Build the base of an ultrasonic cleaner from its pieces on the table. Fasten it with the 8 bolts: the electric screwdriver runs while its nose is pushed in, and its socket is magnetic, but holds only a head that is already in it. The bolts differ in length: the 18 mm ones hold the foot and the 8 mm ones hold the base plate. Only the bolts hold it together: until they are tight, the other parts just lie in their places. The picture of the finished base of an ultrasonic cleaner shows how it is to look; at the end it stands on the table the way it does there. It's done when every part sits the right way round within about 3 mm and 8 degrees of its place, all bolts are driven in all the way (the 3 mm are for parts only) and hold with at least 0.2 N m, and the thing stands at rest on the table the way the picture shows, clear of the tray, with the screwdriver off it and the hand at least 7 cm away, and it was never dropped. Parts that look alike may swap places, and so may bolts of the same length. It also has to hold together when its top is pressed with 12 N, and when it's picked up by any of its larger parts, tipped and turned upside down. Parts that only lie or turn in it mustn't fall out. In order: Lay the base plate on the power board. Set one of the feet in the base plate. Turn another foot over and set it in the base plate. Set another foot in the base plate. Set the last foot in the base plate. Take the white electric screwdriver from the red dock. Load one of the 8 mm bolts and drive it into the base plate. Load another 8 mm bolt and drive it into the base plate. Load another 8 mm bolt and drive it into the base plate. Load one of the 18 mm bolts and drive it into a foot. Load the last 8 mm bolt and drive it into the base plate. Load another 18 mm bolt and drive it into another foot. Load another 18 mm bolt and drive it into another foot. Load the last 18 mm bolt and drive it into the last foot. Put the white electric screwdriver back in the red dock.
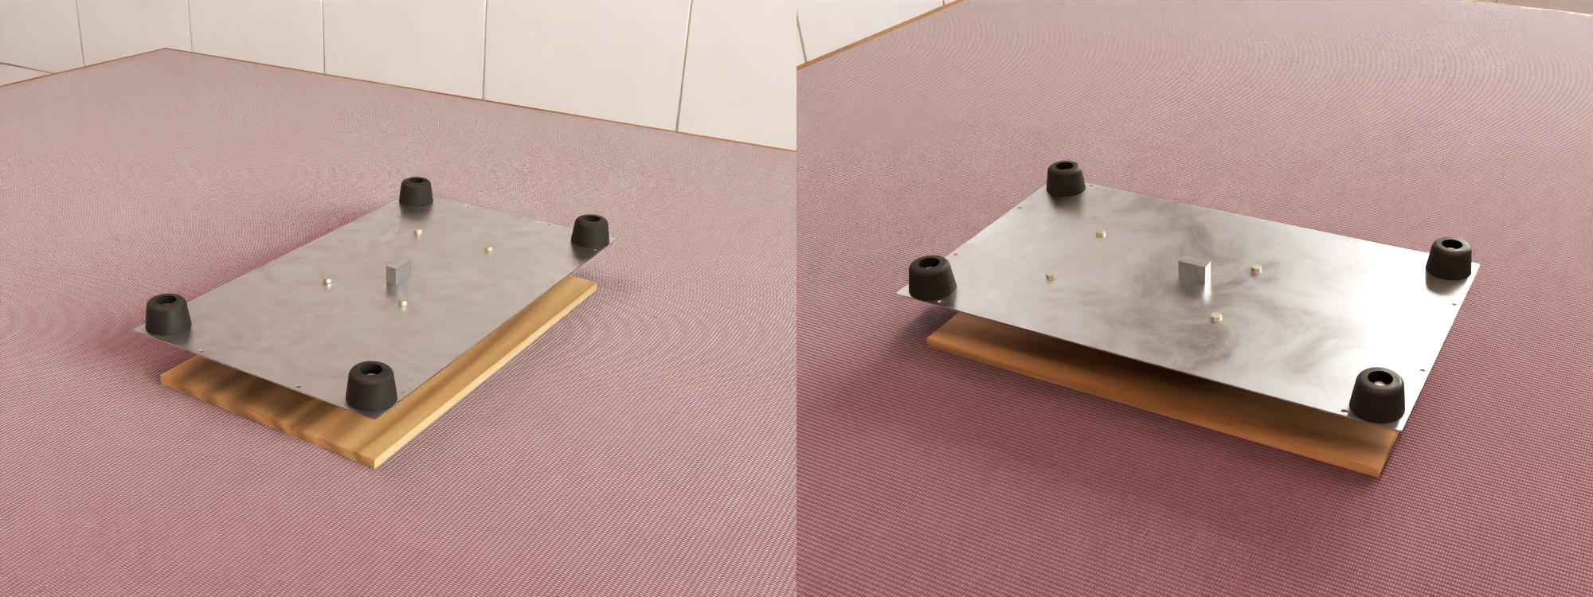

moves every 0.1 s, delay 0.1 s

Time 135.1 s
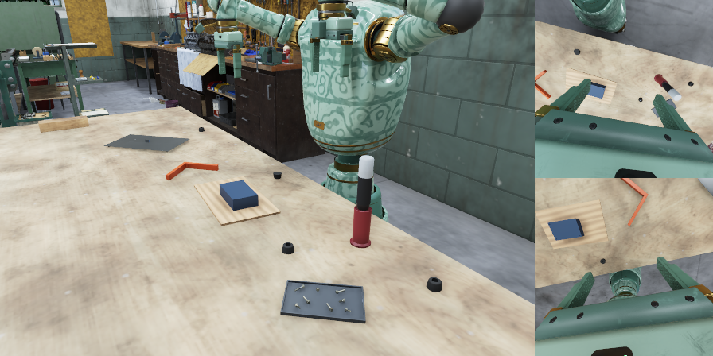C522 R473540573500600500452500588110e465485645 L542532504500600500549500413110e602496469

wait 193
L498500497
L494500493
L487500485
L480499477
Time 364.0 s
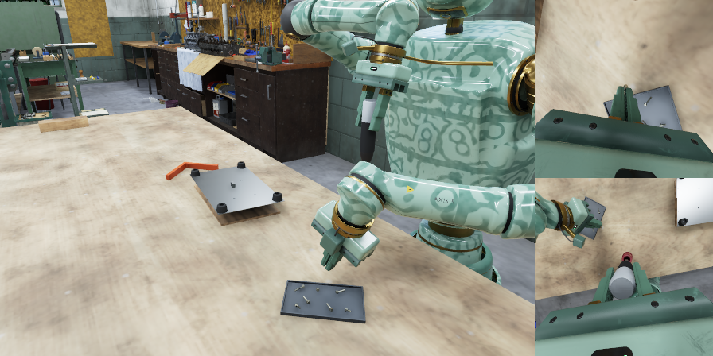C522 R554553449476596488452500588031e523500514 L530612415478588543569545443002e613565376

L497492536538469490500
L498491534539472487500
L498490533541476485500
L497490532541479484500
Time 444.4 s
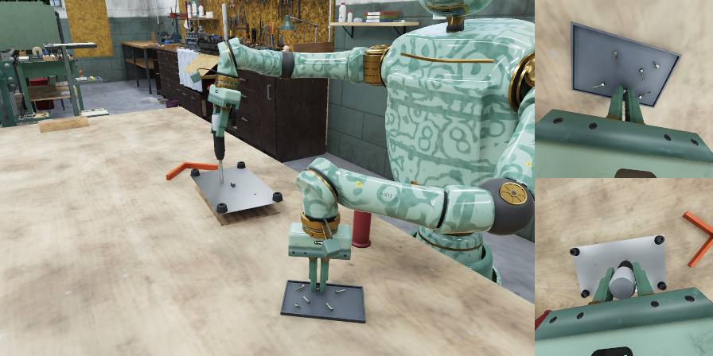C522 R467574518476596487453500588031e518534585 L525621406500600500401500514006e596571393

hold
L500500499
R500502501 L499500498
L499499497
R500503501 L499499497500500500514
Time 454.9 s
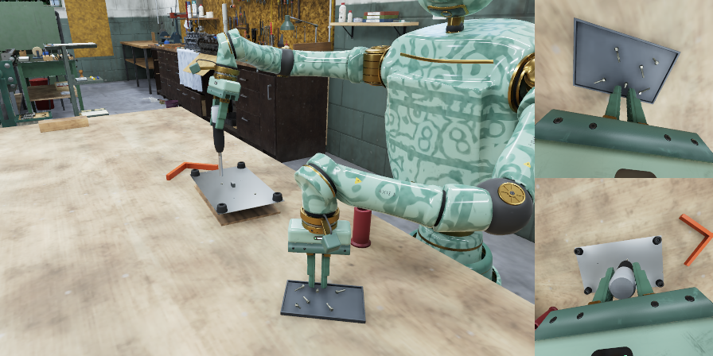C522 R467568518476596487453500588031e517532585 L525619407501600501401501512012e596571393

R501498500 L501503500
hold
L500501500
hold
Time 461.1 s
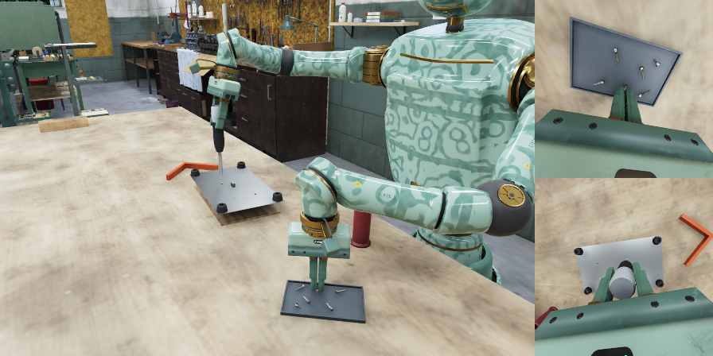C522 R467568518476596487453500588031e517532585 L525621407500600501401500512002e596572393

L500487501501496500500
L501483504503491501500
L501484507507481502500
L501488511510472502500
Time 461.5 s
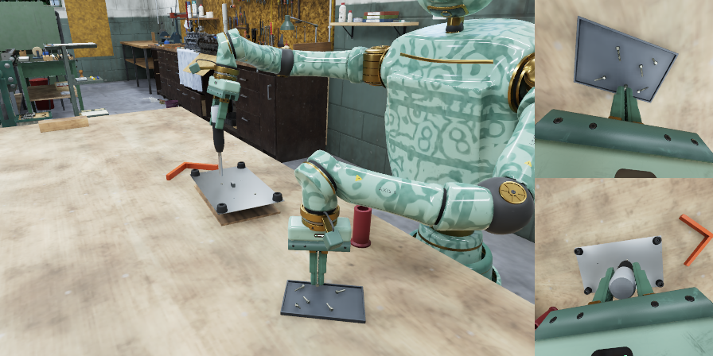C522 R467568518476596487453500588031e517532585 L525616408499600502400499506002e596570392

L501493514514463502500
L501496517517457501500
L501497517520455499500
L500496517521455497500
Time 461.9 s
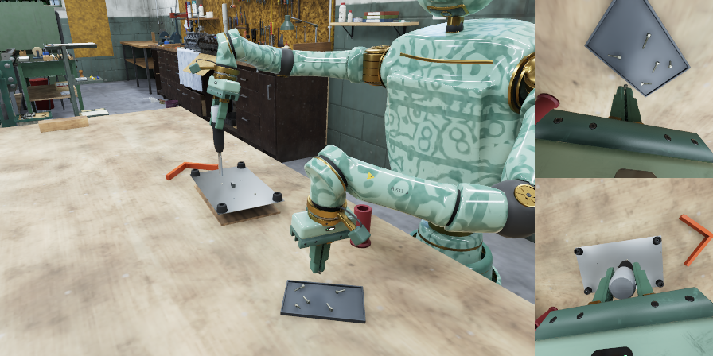C522 R467568518476596487453500588031e517532585 L525613413491598519410501456002e600571389

L500496518523455494500e516512498
L501496518524456491500
L502496518526458489500
L502495517527459487500
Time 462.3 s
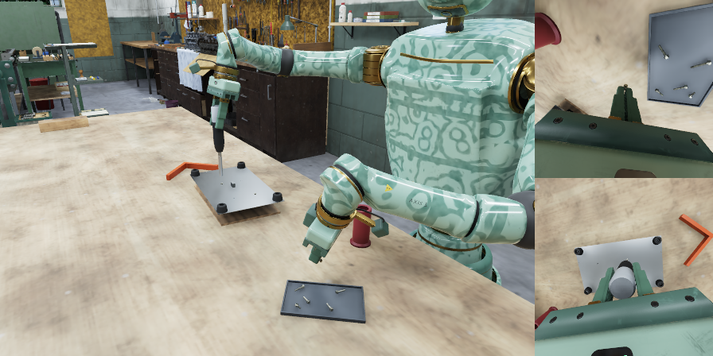C522 R467568518476596487453500588031e517532585 L525612421480590540456528415002e606575387

L501495517528460485500
L501495517529462483500
L501495517530465480500
L501495516531467479500e513513504
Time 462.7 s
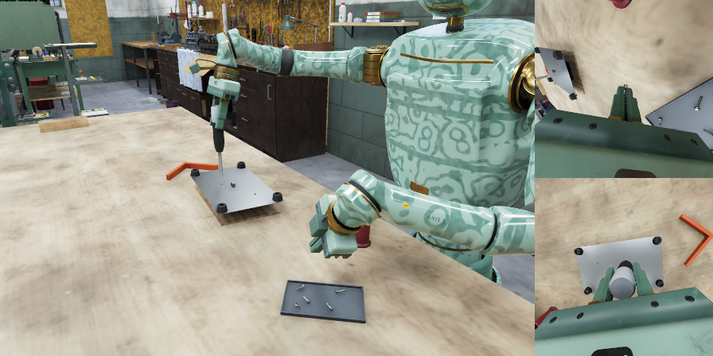C522 R467568518476596487453500588031e517532585 L525610428469576558517564425002e613579386

L501494516532468477500
L502494516533471475500
L502493515534474474500
L502494515535476473500
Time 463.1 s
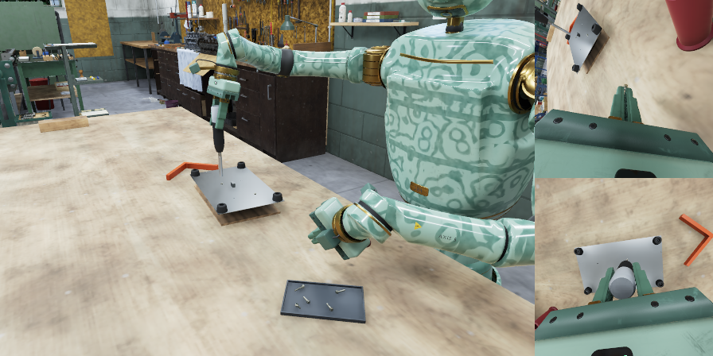C522 R467568518476596487453500588031e517532585 L526608435462557573565572478002e619584388

L502494516535479471500
L502494515535482471500
L502495514532485474500
L501496512527489478500
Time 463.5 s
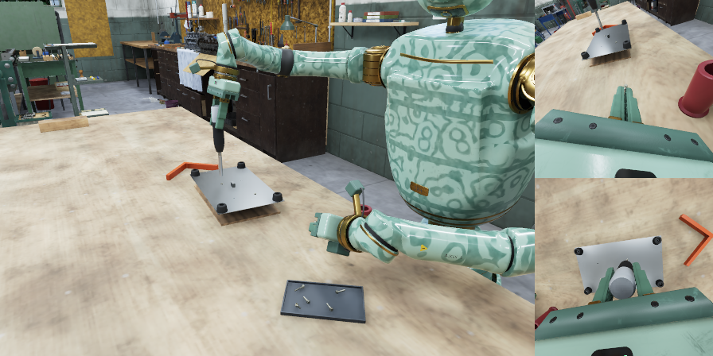C522 R467568518476596487453500588031e517532585 L527606441457535583588535531002e623588390

L500497510519493484500
L499498508512496490500
L499499506505498495500
L500500503
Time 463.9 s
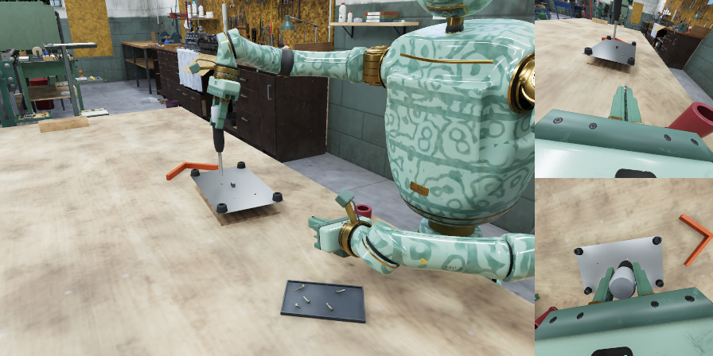C522 R467568518476596487453500588031e517532585 L526604445453521586588501548002e624590392

L500500501
hold
hold
hold
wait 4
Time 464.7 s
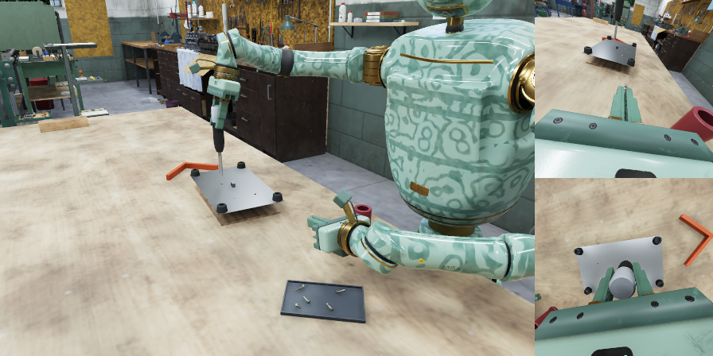C522 R467568518476596487453500588031e517532585 L526605446453521586588499548002e624590392

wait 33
R502498499
R506497495
R511496488
R517494480
R523493472
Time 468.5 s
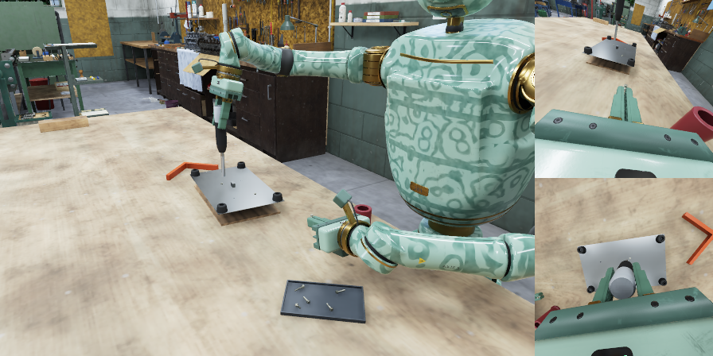C522 R469567515476596487453500588031e517532584 L526605446453521586588499548002e624590392

R528492465
R532492461
R533492461
R533492462
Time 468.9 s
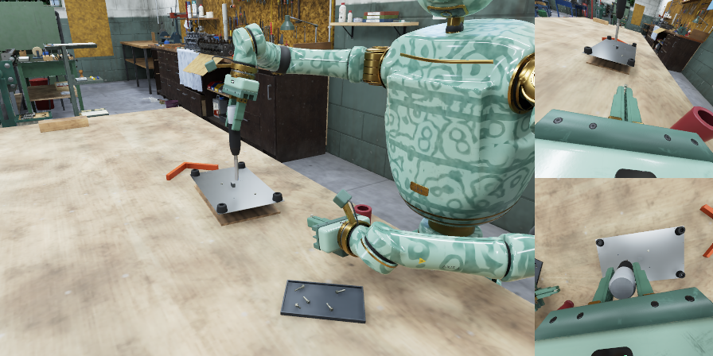C522 R481565500476596487453500588031e513529576 L526605446453521586588499548002e624590392

R534491462
R534490461
R533490461
R533490462e497488461
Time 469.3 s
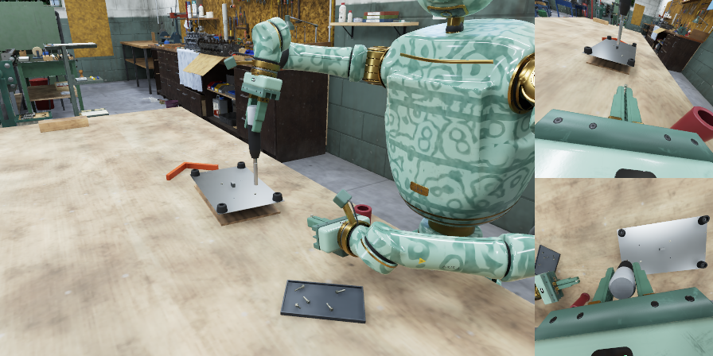C522 R495562483476596488453500588031e510524563 L526605446453521586588499548002e624590392

R533490462 Le500503504
R533490462
R533490461
R533490461
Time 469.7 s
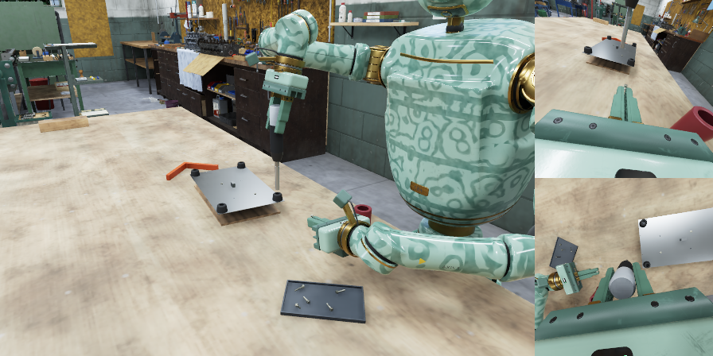C522 R508558467476596488453500588031e509518546 L526605446453521586588499548002e624591393

R533491462
R531494466
R525496470e510495467
R519499477 Le500500500
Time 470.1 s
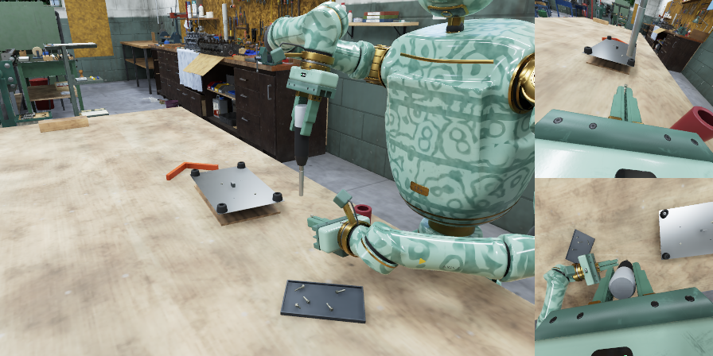C522 R521555451476596488453500588031e513512529 L526605446453521586588499548002e624591393

R511503486
R507504493
R503506498
R501504499
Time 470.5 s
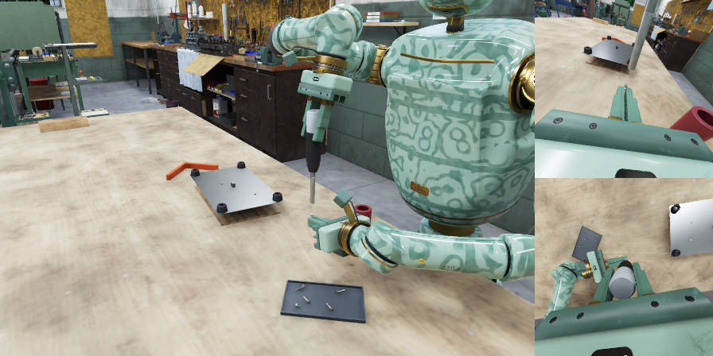C522 R525557445476596487453500588031e515512521 L526605446453521586588499548002e624591393

R500502501
R501501501 L501499501
hold
hold
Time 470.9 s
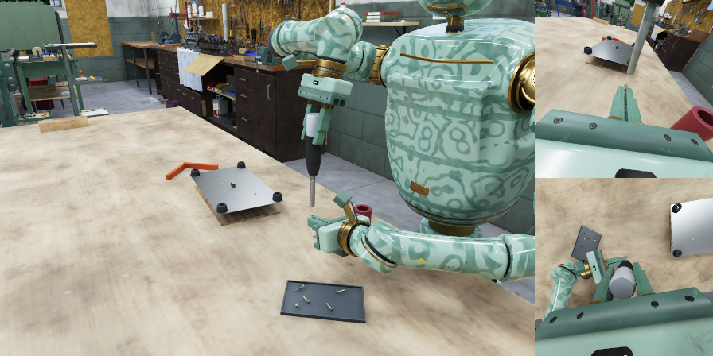C522 R525559445476596487453500588031e515513521 L526605446453521586588499548002e624591393

R500498501
hold
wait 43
R501499500
R501501500
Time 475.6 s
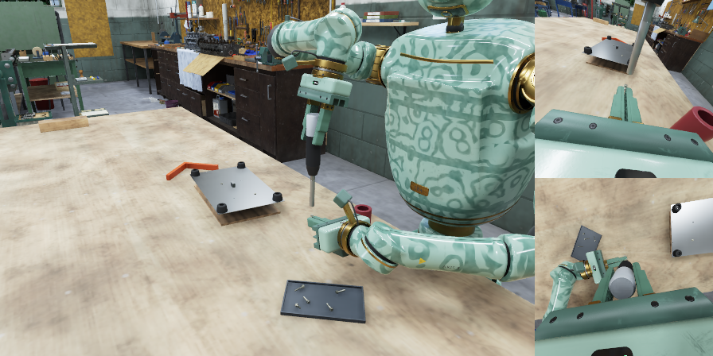C522 R525559445476596487453500588031e515513521 L526605446453521586588499548002e624591393

R501503500
R501505501
R501507501
R500508501
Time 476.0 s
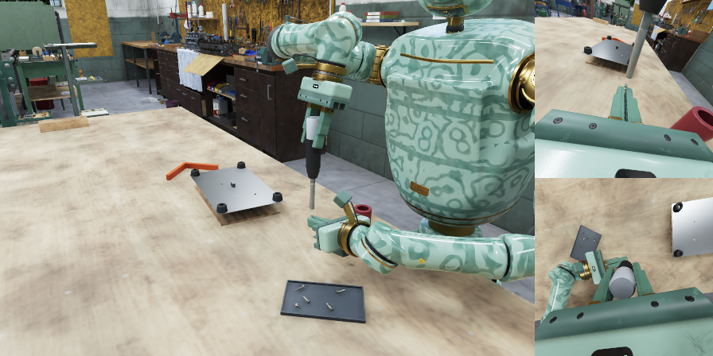C522 R525561445476596487453500588031e515514521 L526605446453521586588499548002e624591393

R500506500
R501503500
R501502500
R501502501
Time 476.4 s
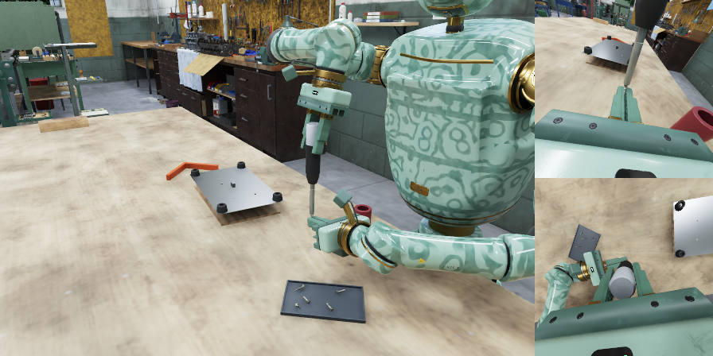C522 R525563445476596487453500588031e514516521 L526605446453521586588499548002e624591393

R501502501
R501503501
R501504500 L501498500
R501505500 L500497500501500501500
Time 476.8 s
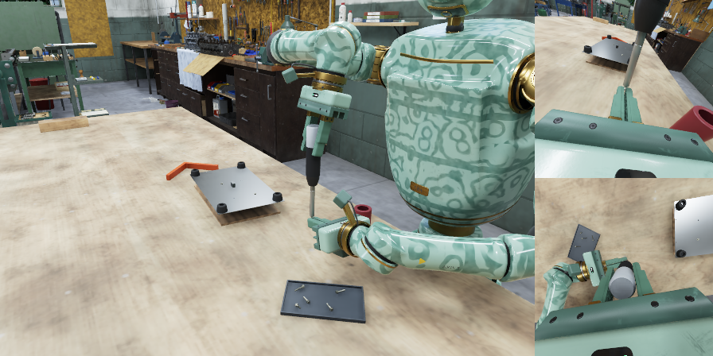C522 R525565445476596487453500588031e514517521 L526605446453522586588499548002e624591393

R501506500
R501506501
R501506500
R501503500
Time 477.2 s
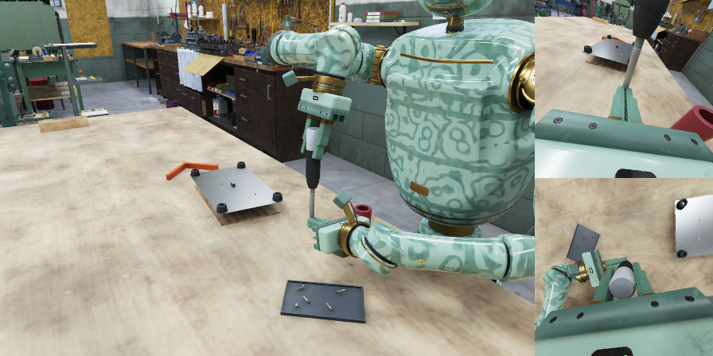C522 R525566445476596487453500588031e514518521 L526605446453522586588499548002e624591393

R501500500
R501498500
R501498500
hold
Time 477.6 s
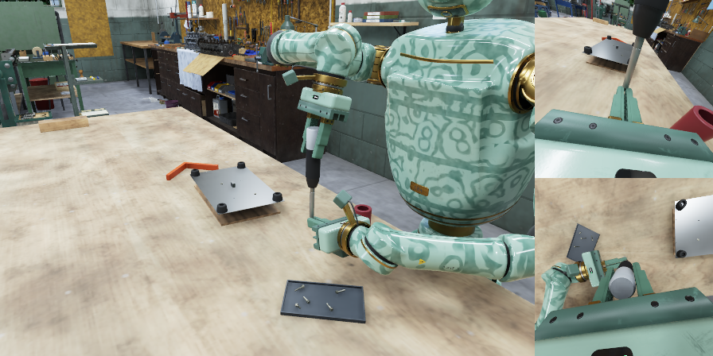C522 R525565445476596488452499588031e514517520 L526605446453521586588499548002e624591393

hold
hold
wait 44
L501499501500500500514
L501499501500500500510
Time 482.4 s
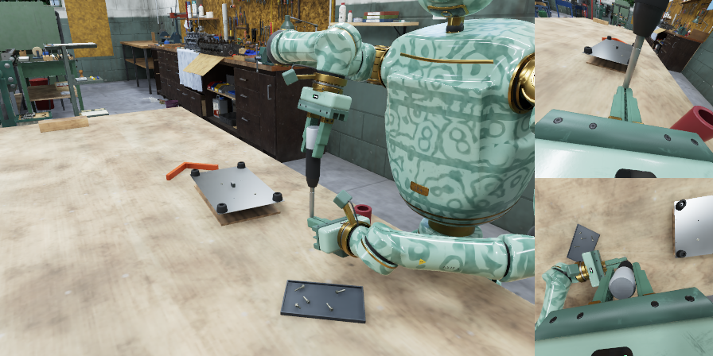C522 R525565445476596488453499588031e514517520 L526605446453521586588499548002e624591393

hold
L501500500
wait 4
L501499499
R501497501 L503498495499500501500
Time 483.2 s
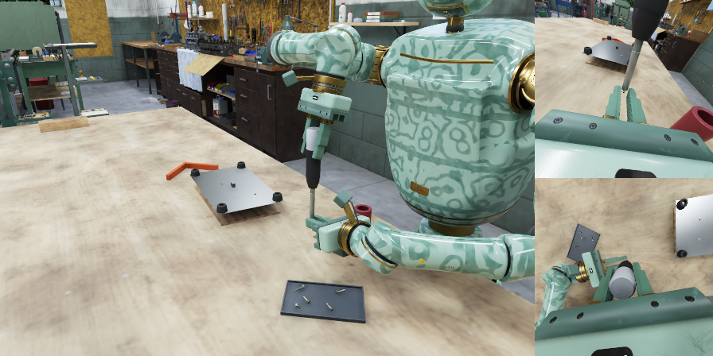C522 R525566445476596487453500588031e514517520 L526605446453521586588499548012e624591393

R501494501e500501499 L504497491498501502500
R499491502 L505498487492503506500
R497490504 L504499484485505511500
R490489510 L502499482477509518500
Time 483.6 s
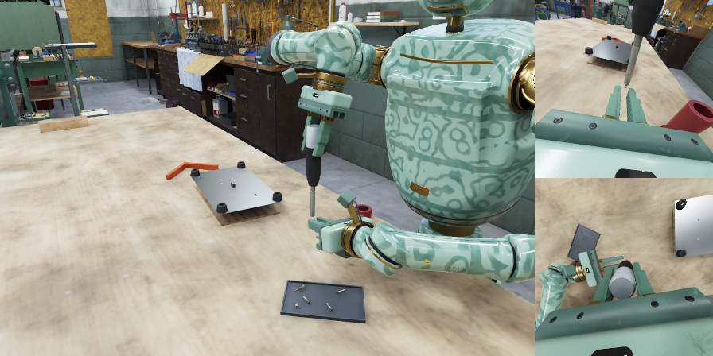C522 R525564445476596487453500588031e514517521 L528604443454523586588505546012e625590391

R484491518 L498501481470513522500
R474495526 L495503481466517525500
R467499532 L494504482464520526500
R464502536 L494504483464523526500
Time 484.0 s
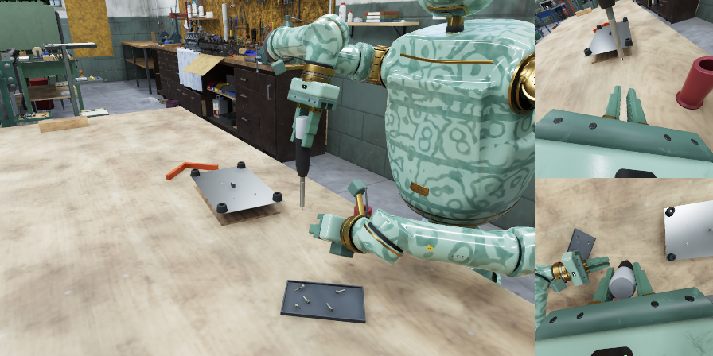C522 R518561452476596487452500588031e512517529 L527605434458543580586546520012e622585387

R463502539 L494504482464526524500
R463502540e495515541 L494504481466529522500
R462502540 L495503481467531520500
R462502539 L495502481468534518500
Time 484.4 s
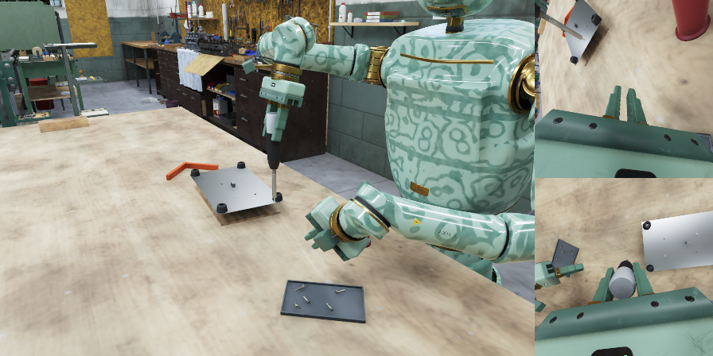C522 R502562468476596487452500588031e509522546 L524607426466567566560570461012e614579386

R463502537 L496503480469536516500
R464504535 L495502480470538514500
R466506532 L495502479471540512500
R473507526 L495502479473542509500
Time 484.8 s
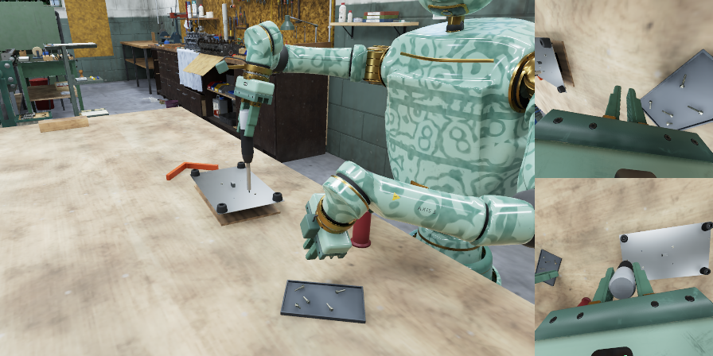C522 R487564484476596487452500588031e509527561 L522608418476585547509550414012e606573386

R481508519 L495501479475543507500e477489508
R491508511 L495501480476543504500
R497509505 L496501481478544501500
R500506501 L496502482480541499500
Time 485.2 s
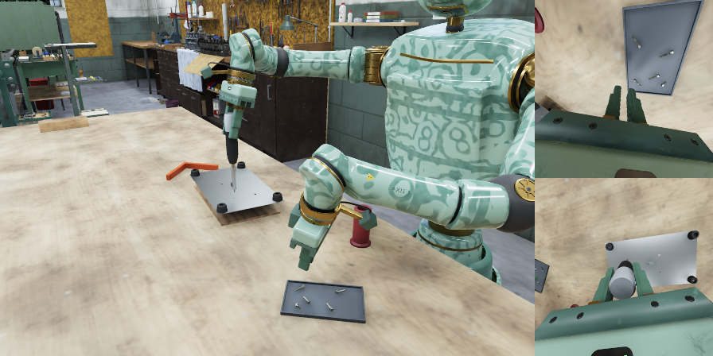C522 R478568492476596487453500588031e510531568 L519609409489596524449515415012e596567389

R501504500 L497505484484536498500
R502502500 L498508488488528497500
R502501500 L499511492492519497500
L499511496495510499500
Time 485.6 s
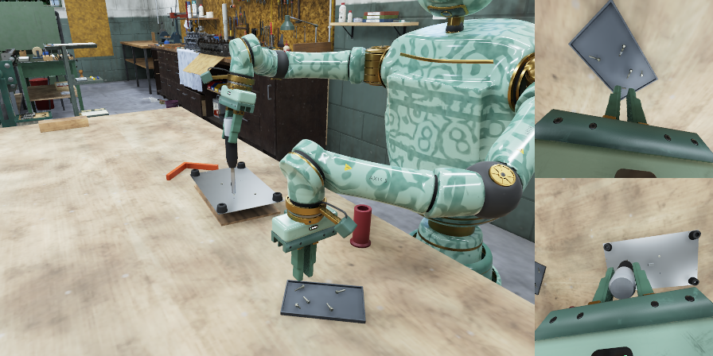C522 R478571493476596487453500588031e511532568 L517611403499600504413501451012e590564394

L500509498
L501506500
L501504500
hold
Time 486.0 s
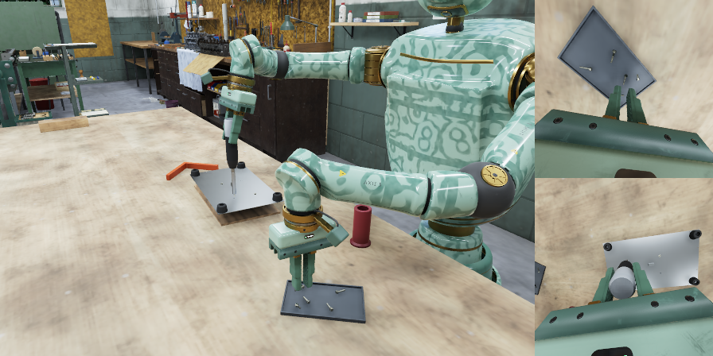C522 R478571493476596487453500588031e511532568 L517615401500600500409500459012e589565395

hold
L501499501
hold
hold
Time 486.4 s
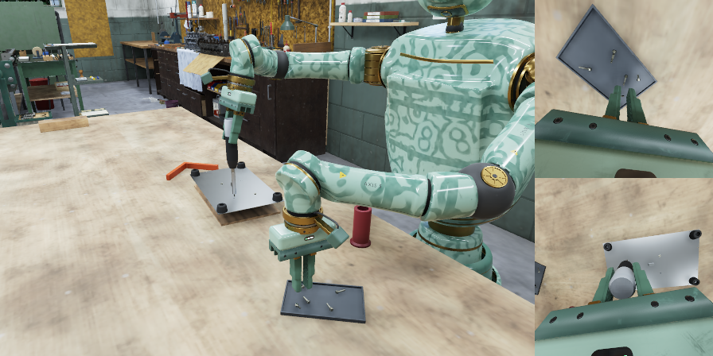C522 R478571493476596487453500588031e511532568 L517616401500600500409500459012e589565395

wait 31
R500500500 L501500499
R500501500 L502502498
R500501500 L503504497
R501501500 L503505497
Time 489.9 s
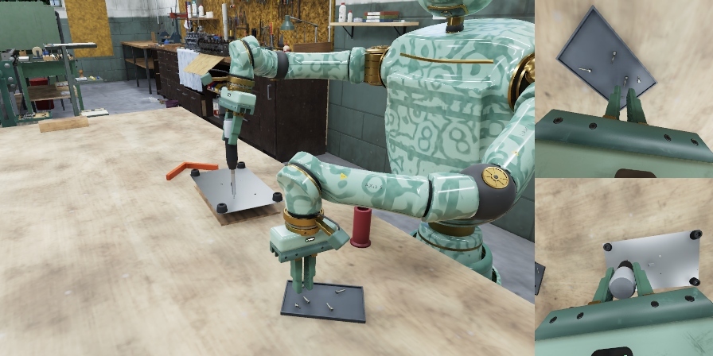C522 R478572493476596487453500588031e510533568 L517616401500600500409500459012e589566395

L502504497501501500500
R501500500 L502504497
R500501500 L502504498
R501502500 L501505499
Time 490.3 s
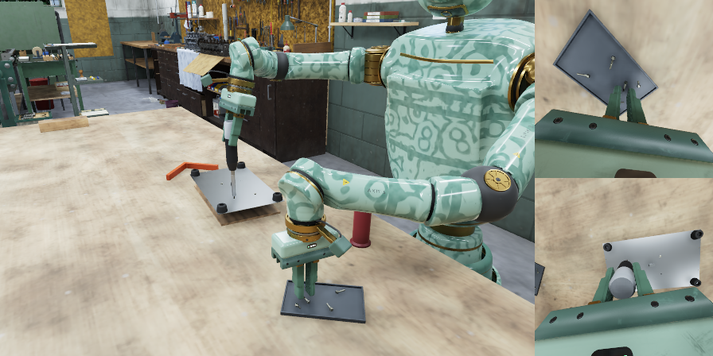C522 R478573492476596487453500588031e511533568 L518619400500600501408500460012e590567395

R501502501 L501504500
R501502501 L500503500
R501502500 L500502500
L500502500
